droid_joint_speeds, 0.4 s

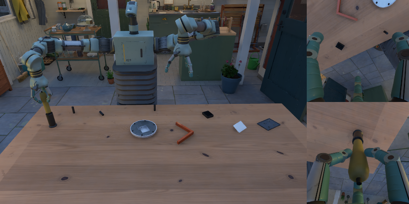R joints 114 66 -114 83 -115 108 -95, 485 -498 948, 0 0 -100, -26 -97 0, 29, tips 0 -22 147, 21 12 147, -19 11 147. L joints 127 49 -103 100 -109 126 -85, 453 286 1106, 0 0 -100, 0 -100 0, 142, tips 0 82 147, 71 -41 147, -71 -41 147. Torso joints 305. Base. Camera 1534 132 1545, -86 0 -51, 0 100 -1

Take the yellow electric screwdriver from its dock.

[0.00, 0.00, 0.00, 0.01, 0.00, 0.00, 0.00, 0.93, 0.000, 0.050, -0.035, -0.056, -0.035, -0.056, 0.059, -0.035, -0.057, 0.00, 0.00, 0.00, 0.00, 0.00, 0.00, 0.00, 0.00, 0.000, 0.000, 0.000, 0.000, 0.000, 0.000, 0.000, 0.000, 0.000, 0.000, 0.000, 0.000, 0.000]
